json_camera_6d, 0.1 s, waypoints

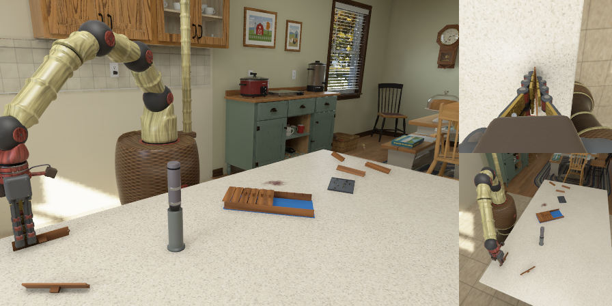R -533 221 835, -2 96 26, -65 -21 73, 2. Base. Camera 474, 2 -96 -27
{"arm": {"position": [-0.533, 0.221, 0.835], "rotation": [-0.761, 0.156, -0.629, -0.648, -0.215, 0.731], "gripper": 0.002}, "base": [0.000, 0.000, 0.000]}

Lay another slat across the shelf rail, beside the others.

{"arm": {"position": [-0.532, 0.221, 0.835], "rotation": [-0.762, 0.160, -0.628, -0.648, -0.214, 0.731], "gripper": 0.008}, "base": [0.000, 0.000, 0.000]}
